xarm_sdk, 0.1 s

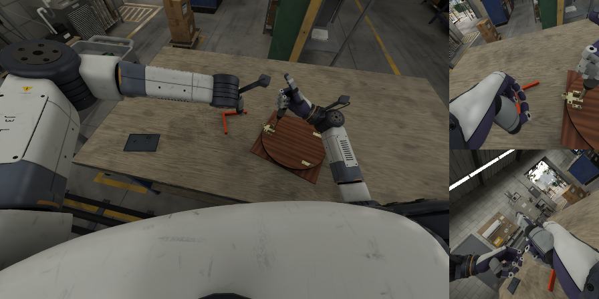R 514 -233 233, -4 100 9, 98 2 17, 0, tips 68 94 80, 22 36 66, 6 32 59, -11 29 56, -27 36 68. L 521 -126 179, 0 -34 -94, -100 0 0, 0, tips 18 -37 106, 19 -57 108, 6 -44 74, -10 -40 66, -22 -39 60. Base. Camera 116 -9 608, 49 -6 -87, -13 -99 0
right.set_servo_cartesian([514.3, -233.1, 233.2, 63.1, -78.8, -151.2])
right.set_gripper_position(0)
right.move_thumb(68.2, 93.5, 79.6)
right.move_index(21.6, 36.2, 66.0)
right.move_middle(5.5, 31.6, 59.1)
right.move_ring(-11.0, 28.6, 56.0)
right.move_little(-26.9, 35.9, 67.7)
left.set_servo_cartesian([520.6, -126.3, 179.2, 179.9, -19.8, -89.8])
left.set_gripper_position(0)
left.move_thumb(17.6, -37.3, 106.3)
left.move_index(18.7, -57.1, 108.3)
left.move_middle(6.4, -43.8, 73.9)
left.move_ring(-9.8, -40.3, 65.8)
left.move_little(-21.6, -39.4, 60.0)
base.move(0.0, 0.0, 0.0)

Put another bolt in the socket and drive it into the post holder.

right.set_servo_cartesian([514.5, -232.1, 232.1, 64.6, -78.9, -152.7])
right.move_thumb(63.8, 96.0, 79.7)
right.move_index(21.9, 37.0, 63.2)
right.move_middle(4.7, 35.7, 56.4)
right.move_ring(-11.0, 30.8, 52.0)
right.move_little(-27.2, 36.8, 64.7)
left.set_servo_cartesian([520.3, -126.2, 179.4, 179.9, -19.8, -89.8])
left.move_thumb(17.6, -37.5, 106.5)
left.move_index(18.7, -56.9, 108.3)
left.move_middle(6.3, -43.1, 74.8)
left.move_ring(-9.9, -40.3, 66.5)
left.move_little(-21.5, -39.4, 60.1)
base.move(0.0, -0.1, 0.0)
